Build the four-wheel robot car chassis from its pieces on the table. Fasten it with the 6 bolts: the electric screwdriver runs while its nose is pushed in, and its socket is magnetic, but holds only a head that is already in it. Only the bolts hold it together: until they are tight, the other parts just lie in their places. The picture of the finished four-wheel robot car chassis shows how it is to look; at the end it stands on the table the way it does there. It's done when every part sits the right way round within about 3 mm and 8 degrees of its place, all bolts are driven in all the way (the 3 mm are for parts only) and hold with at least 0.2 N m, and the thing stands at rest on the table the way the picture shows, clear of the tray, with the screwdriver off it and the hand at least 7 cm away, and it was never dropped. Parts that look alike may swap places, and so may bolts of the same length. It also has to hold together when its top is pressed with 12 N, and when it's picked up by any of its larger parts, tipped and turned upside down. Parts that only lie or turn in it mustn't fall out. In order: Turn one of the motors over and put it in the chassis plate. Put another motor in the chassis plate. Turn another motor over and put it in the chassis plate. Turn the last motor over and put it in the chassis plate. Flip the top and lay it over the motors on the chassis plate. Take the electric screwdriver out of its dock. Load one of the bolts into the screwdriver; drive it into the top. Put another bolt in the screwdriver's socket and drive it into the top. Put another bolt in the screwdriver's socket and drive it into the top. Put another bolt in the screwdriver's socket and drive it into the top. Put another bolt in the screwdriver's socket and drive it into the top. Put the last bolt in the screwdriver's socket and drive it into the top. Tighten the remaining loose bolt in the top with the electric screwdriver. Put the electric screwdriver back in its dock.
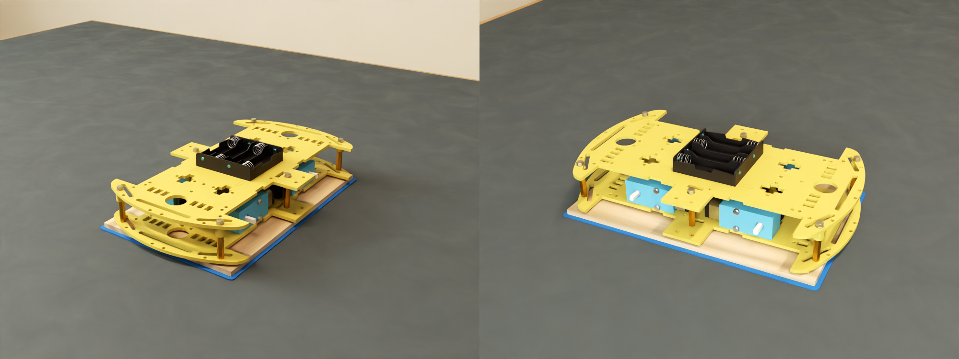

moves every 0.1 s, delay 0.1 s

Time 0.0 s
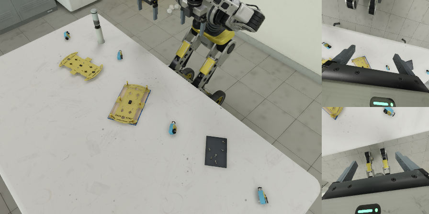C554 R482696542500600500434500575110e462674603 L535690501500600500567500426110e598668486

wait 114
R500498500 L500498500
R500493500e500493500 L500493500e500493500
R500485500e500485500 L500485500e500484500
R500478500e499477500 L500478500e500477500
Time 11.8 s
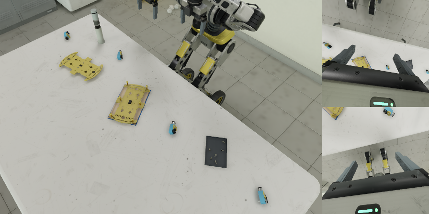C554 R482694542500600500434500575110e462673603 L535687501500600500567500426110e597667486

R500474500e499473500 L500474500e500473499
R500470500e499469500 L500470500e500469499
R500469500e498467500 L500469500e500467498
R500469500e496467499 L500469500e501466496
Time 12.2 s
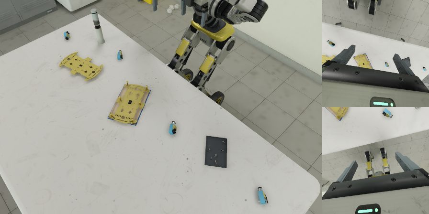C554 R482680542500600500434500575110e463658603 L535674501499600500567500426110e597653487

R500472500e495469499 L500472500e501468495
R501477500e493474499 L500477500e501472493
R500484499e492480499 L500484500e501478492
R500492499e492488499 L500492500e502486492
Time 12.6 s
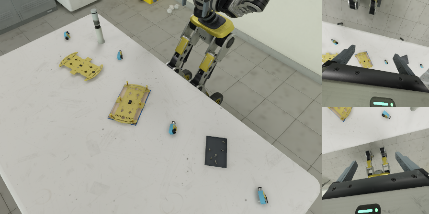C554 R482671542500600500434500575110e464650604 L535664501499600500567500426110e597645488

hold
hold
hold
hold
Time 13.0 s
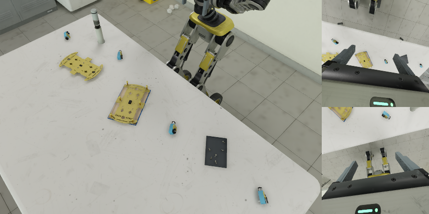C554 R482670542500600500434500575110e462647603 L535663501500600500567500426110e598642486

hold
hold
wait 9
B506500503
R501500498500499500500 L502500499500499500500 B518500508
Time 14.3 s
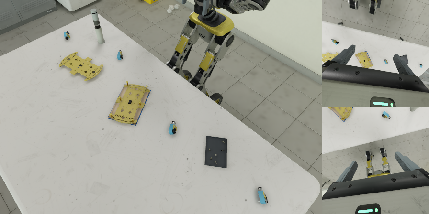C554 R482669542500600500434500575110e462647603 L535663501500600500567500426110e598642486

R502500494 L504501497 B532500514
R502501492500498500500 L506501495500498500500 B544501519
R503501493500497500500 L507500497500497500500e509499501 B554501523
R504500494 L506500498 B560501525
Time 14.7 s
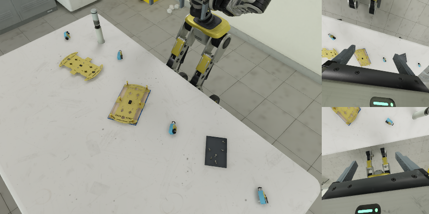C554 R476669529500600499430500571110e454647590 L532663491499600499571500429110e595642479

R502500495500499500500 L504500499501499500500 B562501527
R502501497500499500500 L503501499 B561502527
R502500499 L503500500500499500500 B557502525
L500500500 B550501521
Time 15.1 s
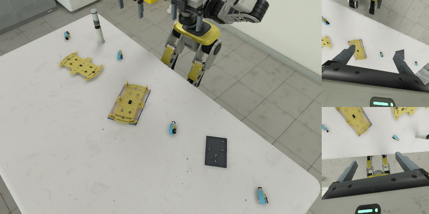C554 R464670502500600499423500563110e437647561 L524663470499600500578501437110e587642464

R498499503500501500500 L497499501500501500500 B540501517
R497499505500502500500 L495499501500502500500 B528500512
R496499506500502500500 L495499501500502500500 B514500507
R495499507500502500500 L493499502499502500500
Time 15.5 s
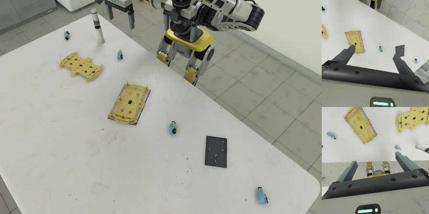C554 R456670485500600500420500560110e425647542 L516663455499600500580500440110e580642452

R496499507500502500500 L493499503499502500500
R497500505500502500500 L495500502500502500500
L497501500
R499500500
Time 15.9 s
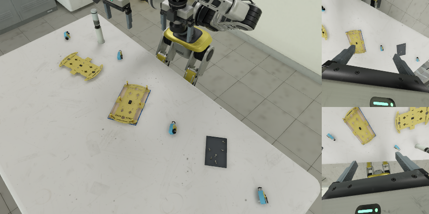C554 R454669487500600500422500562110e423647543 L513663456500600500579500438110e577641452

hold
hold
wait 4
L499500499
L498501498499501501500
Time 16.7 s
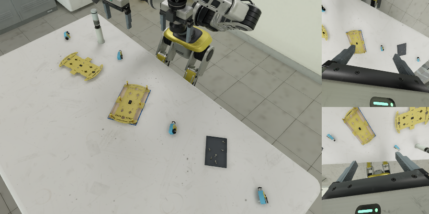C554 R453669487500600500422500562110e423647543 L513663455500600500579500438110e577641452

L496502495498503502500
L493503492496505504500
L490504489494506505500
L488505487493508506500
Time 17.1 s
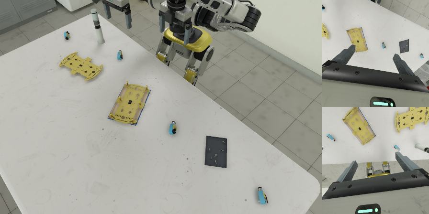C554 R453669487500600500422500562110e423647543 L511664453495600496575501434110e577642451

L486505484491510507500e504503499
L484505480489511508500
L482503477486513508500
L480502475484516508500
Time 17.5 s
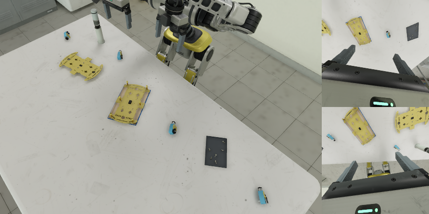C554 R453669487500600500422500562110e423647543 L504666445483597483564498424110e578644450

L479500474481518508500
L478497472478520508500e506507498
L477493471475521507500
L476489471472523505500
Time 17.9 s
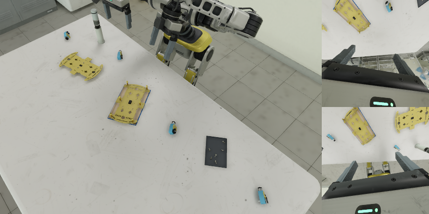C554 R453669487500600500422500562110e423647543 L495665434465586463542479412110e579647449

L476484472468524504500
L476477473465524504500
L477471476461524503500
L478466480457524501500
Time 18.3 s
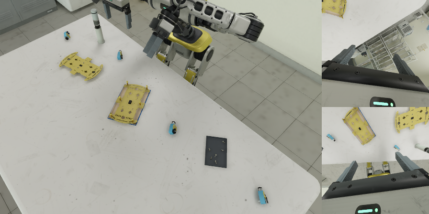C554 R453669487500600500422500562110e423647543 L484657422443560444514439422110e582651447

L480463487453523498500
L482460495450521496500
L485460504446520494500e508514496
L488462513443518493500
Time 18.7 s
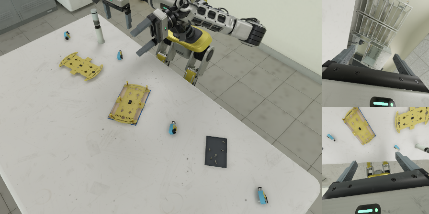C554 R453669487500600500422500562110e423647543 L476641418424518438493402480110e585655446

L491466522440516492500e509515498
L491471531439514492500
L490476535442513494500
L490486537445513495500
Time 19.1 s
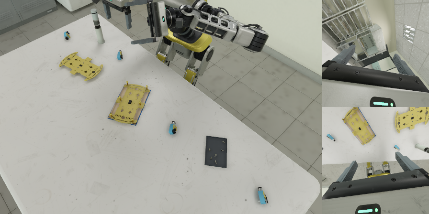C554 R453669487500600500422500562110e423647543 L471626431410476464489432573110e589662445

L492497540446513495500
L494511542445513494500
L496524541445512493500
L498536535449512491500
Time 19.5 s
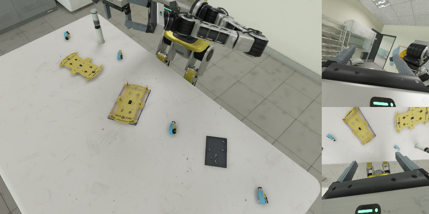C554 R453669487500600500422500562110e423647543 L469629446405470501502498600110e590666444

L499547528454513489500
L500556521457514487500
L504563514459514486500
L508568506461513484500e499511498
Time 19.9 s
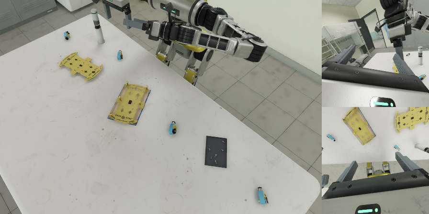C554 R453669487500600500422500562110e423647543 L469650457405497532524560577110e590672443

L513571499464513483500
L517572491466512481500e499511498
L522569485468512480500
L527566481471512479500e499509499
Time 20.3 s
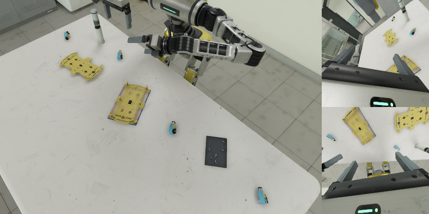C554 R453669487500600500422500562110e423647543 L475680455417539539552580530110e590676442

L531562477473511478500
L534556474476510478500e499509499
L536549473479509478500
L537544472482508478500e499507499
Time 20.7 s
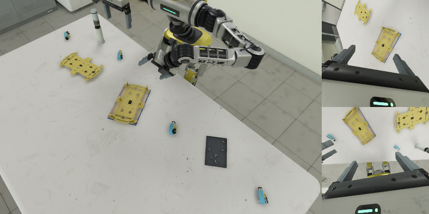C554 R453669487500600500422500562110e424648543 L488706445441575529577564491110e590680442

L537537473484508479500
L536530475486507480500e499507499
L535525477488506481500
L532520480490504483500e500506500
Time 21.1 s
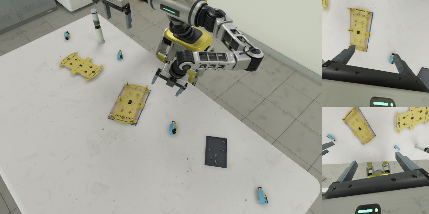C554 R453669487500600500422500562110e424648543 L504721433469594513589534470110e590683442

Re498498500 L529515483492503485500
L526511486494503487500e500505500
Re497498500 L522509488495503489500
L518508490496502490500e499507500
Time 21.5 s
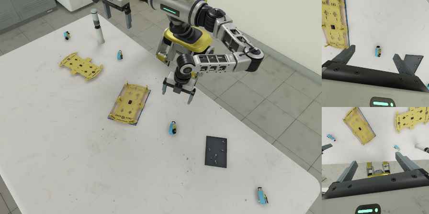C554 R453670487500600500422500562110e424648543 L517728425492600503592509462110e591684442

Re498497500 L513503493497501493500
L509504497499501495500e499506500
Re498497500 L505500497
L502501499500500499500e499505500
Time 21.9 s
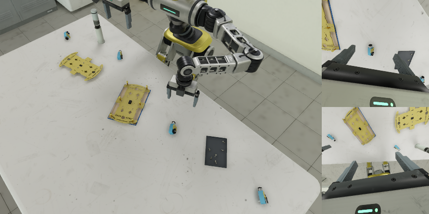C554 R453670487500600500422500562110e424647543 L521729423499600500592501460110e590685442

Re498497500
Le499504500
hold
Re502498502
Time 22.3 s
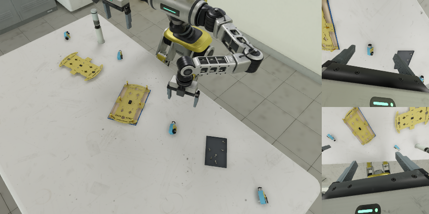C554 R453670487500600500422500562110e423647543 L522729423500600500592500460110e590685442

hold
hold
hold
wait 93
R498501502500502500495
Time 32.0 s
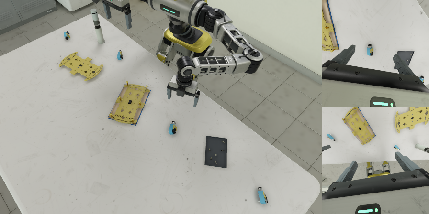C554 R453669487500600500422500562110e424647544 L521729423500600500592500460110e590686442

R494504505500506500500e495499509
R488508511500511500493e491496519
R481512517500518500500e487493530
R475517523500524500495e485492540
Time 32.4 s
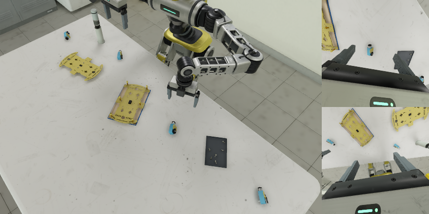C554 R450672490500600500430500571099e422646548 L522729423500600500592500460110e590686442

R470521529500529500500e484496545
R468523531500532500495
R466524529500533499500
R466524528500532499495
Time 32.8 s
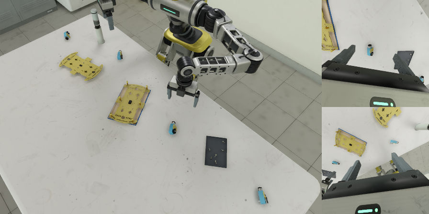C554 R437681502500600499467501594089e415645566 L522729423500600500592500460110e590686442

R466524529500532500500e488514538
R467523529500532500500
R466521529500532500500
R466522529501533500500
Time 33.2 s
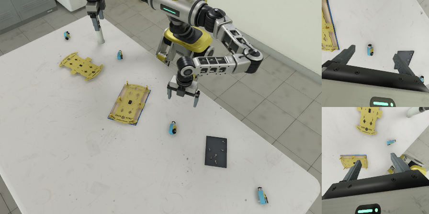C554 R421692516501600499521501598084e409655586 L522729423500600500592500460110e590686442

R467524529501533500500
R468524529500532500500
R468524530500532500500
R467523530501532500500e502519530
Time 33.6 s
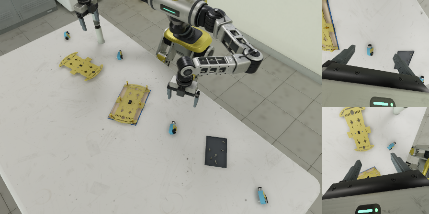C554 R409701528501600499560501580084e407662597 L521729423500600500592500460110e590686442

R466522528501532500500
R466522527500532500500
R466523529500533500500
R465523531500533500500
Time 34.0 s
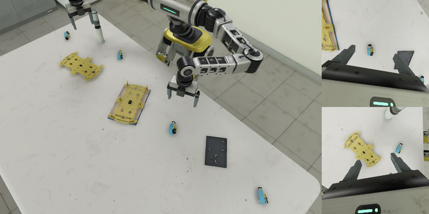C554 R394711540501600499590500543084e409671609 L521729423500600500592500460110e590685442

R465525532501532500500
R465525531501532500500
R466525530500532500500
R468523530500532500500
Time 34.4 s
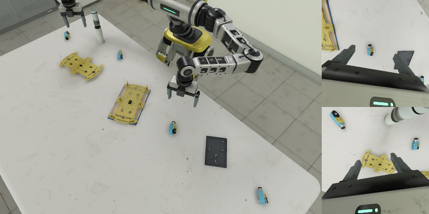C554 R379722554501600499600499495084e412679617 L521729423500600500592500460110e590685442

R468521530501532500500
R467521529501532500500
R467523527500532501500
R468523527500532501500
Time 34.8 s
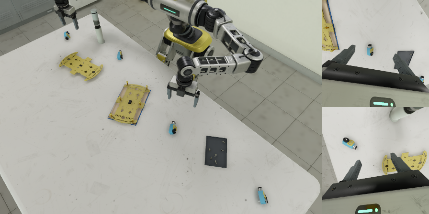C554 R366732567501600499586498449084e414683621 L522729423500600500592500460110e590685442

R469522529500532500500
R469522529500531500500
R470523527500529500500
R474524522500524500500
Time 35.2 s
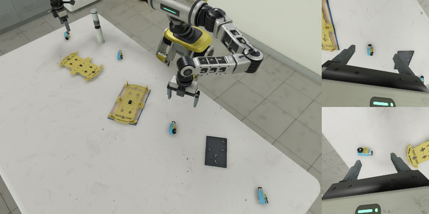C554 R352742580501600498553498415084e413684620 L521729423500600500592500460110e590685442

R480523516500518500500
R488521510501511501500
R495517505501505501500
R499512502500502500500
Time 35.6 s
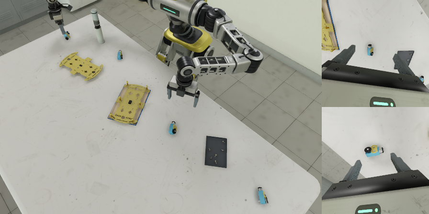C554 R345751587501600499531499405084e410683615 L521729423500600500592500460110e590685442

hold
hold
hold
hold
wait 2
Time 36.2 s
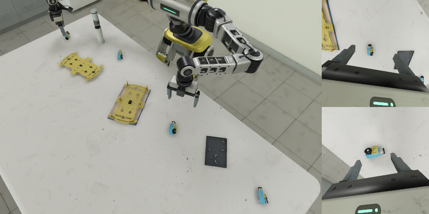C554 R345753587501600499531499405084e410684615 L521729423500600500592500460110e590685442

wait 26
R501502500500500500493
R502506500
R502512501500500500489
R503517501
R502519500
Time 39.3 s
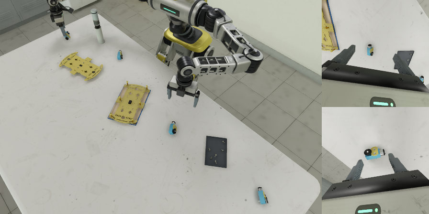C554 R346756587501600499531498405073e410684615 L522729423500600500592500460110e590685442

R502517500
R501514500
R501510501
R500507500
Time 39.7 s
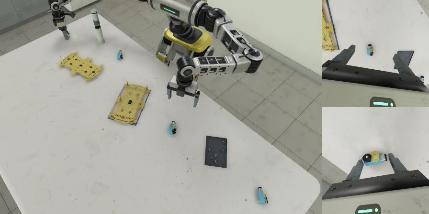C554 R347763587501600499531499405073e410685614 L521729423500600500592500460110e590685442

hold
hold
hold
hold
R500500500499500500460
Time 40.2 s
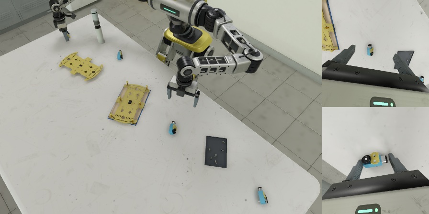C554 R347765587501600499531499405073e409686613 L521729423500600500592500460110e590685442

R500500500499500500460
R500500501500501500460
R500500500500500500490
R500500500500500500490
